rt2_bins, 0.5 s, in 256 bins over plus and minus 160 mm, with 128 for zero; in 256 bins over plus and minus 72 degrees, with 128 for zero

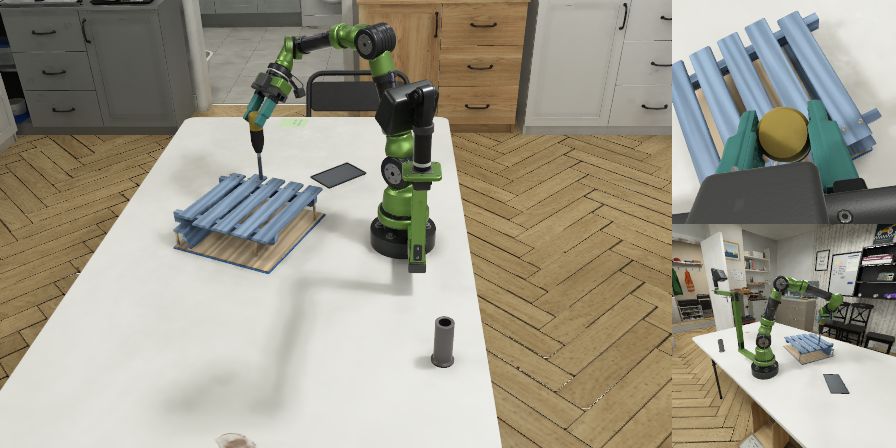R 394 -146 284, 45 55 -70, 77 -64 0, 36. Camera 27 1501 971, 8 -85 -52, -100 -8 -3

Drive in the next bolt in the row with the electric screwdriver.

0 140 123 126 128 128 128 255
